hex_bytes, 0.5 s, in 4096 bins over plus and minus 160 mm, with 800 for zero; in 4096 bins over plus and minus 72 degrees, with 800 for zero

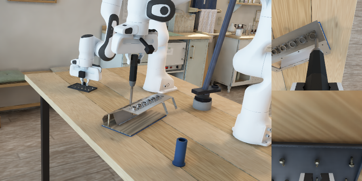R -254 565 1785, -1 100 -1, 92 0 -40, 9. L 18 279 1230, 0 100 1, -83 0 -55, 28. Camera 595, 3 31 95, 100 -8 0

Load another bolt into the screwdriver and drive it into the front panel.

7FD8018348008007F1E1381380D84C800800800FFF
